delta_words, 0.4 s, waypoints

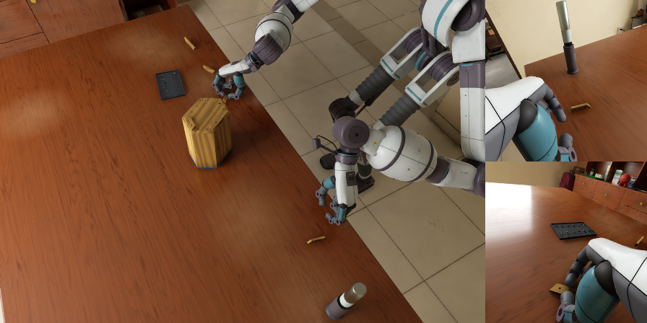R -57 1009 971, -16 94 -30, -91 -2 42, 2, tips 24 42 133, 27 73 135, 9 55 79. L 252 966 462, -32 94 -13, -34 2 94, 11, tips 24 -36 133, 26 -81 135, 8 -54 93. Base. Camera 1008, 0 83 55, 100 -1 0

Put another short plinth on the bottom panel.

R left 1 up 2 tipaway 0 close 2t500504498i501495498m500499501 L right 0 close 1t500500500m500500500 B500500500
